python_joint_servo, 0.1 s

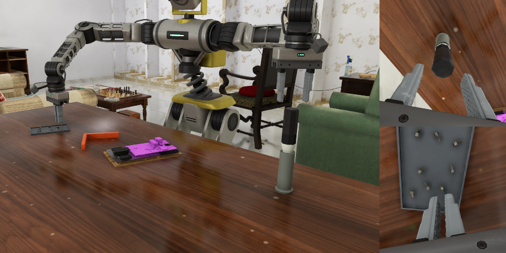R joints 93 55 -121 87 -86 61 35, 462 -345 799, 0 1 -100, -8 -100 -1, 8. L joints 115 85 -102 67 -93 103 26, 352 625 1019, 0 0 -100, 71 -71 0, 54. Torso joints 392. Base. Camera 1193 1008 1194, -73 -63 -28, -66 75 2
right.servo_j([1.621, 0.964, -2.114, 1.517, -1.506, 1.073, 0.609])
right.gripper.move(0.008)
left.servo_j([2.014, 1.484, -1.774, 1.168, -1.629, 1.806, 0.458])
left.gripper.move(0.054)
torso.move(0.392)
base.move(0.000, 0.000, 0.000)

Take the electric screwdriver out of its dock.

right.servo_j([1.583, 0.953, -2.116, 1.494, -1.514, 1.039, 0.604])
right.gripper.move(0.009)
left.servo_j([2.014, 1.483, -1.774, 1.166, -1.629, 1.806, 0.457])
